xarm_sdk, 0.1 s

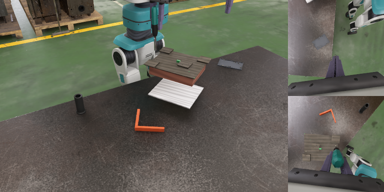R 385 -246 360, 0 0 -100, -97 -26 0, 27. L 380 381 293, -1 0 -100, -100 0 1, 2. Base. Camera 1202 -1064 802, -60 54 -59, 67 74 0
right.set_servo_cartesian([384.9, -246.3, 360.3, 179.9, 0.2, -75.0])
right.set_gripper_position(179)
left.set_servo_cartesian([379.5, 380.9, 293.4, 179.6, -0.1, -90.1])
left.set_gripper_position(11)
base.move(0.0, 0.0, 0.0)

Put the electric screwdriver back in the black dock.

right.set_servo_cartesian([384.7, -246.3, 361.7, 179.9, 0.1, -75.0])
right.set_gripper_position(0)
left.set_servo_cartesian([379.5, 380.5, 293.7, 179.7, -0.2, -90.2])
left.set_gripper_position(1)
base.move(0.1, 0.0, 0.0)
